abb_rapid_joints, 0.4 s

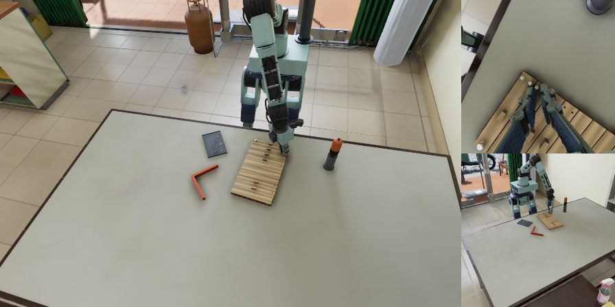R joints 5 51 18 110 -12 27 66, 439 119 41, -12 14 -98, 74 67 1, 11. Torso joints 408. Base. Camera 1201 130 1025, -57 -20 -80, -23 97 -8
MoveAbsJ [5.1,51.1,18.5,110.3,-11.7,26.7,66.1], vmax, fine, tool0;
g_MoveTo 11.0;
Set_torso [408.0];
Set_base [0.0,0.0,0.0];

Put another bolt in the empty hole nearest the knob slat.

MoveAbsJ [5.6,50.2,18.8,110.6,-11.6,27.3,65.8], vmax, fine, tool0;
